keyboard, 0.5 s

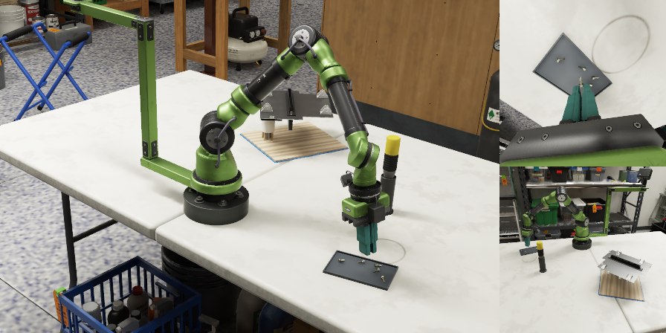R 284 796 1277, 13 99 -7, 86 -8 50, 7. Camera 1618, 1 43 90, 100 -3 0

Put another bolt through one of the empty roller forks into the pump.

> a11 r61 w87 k5 e5 x6
